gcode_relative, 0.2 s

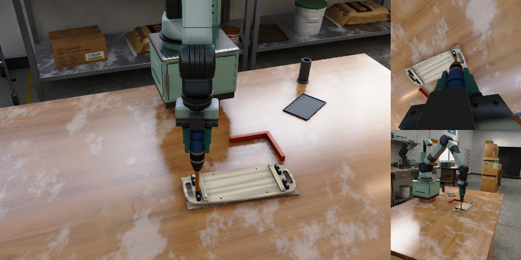R 463 -132 941, 1 0 -100, -34 -94 -1, 36. Camera 1178 -361 1541, -77 24 -59, 30 95 0

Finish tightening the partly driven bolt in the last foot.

G91 G1 X0.2 Y0.2 Z-0.5 A0.0 B0.0 C0.0 S26.8
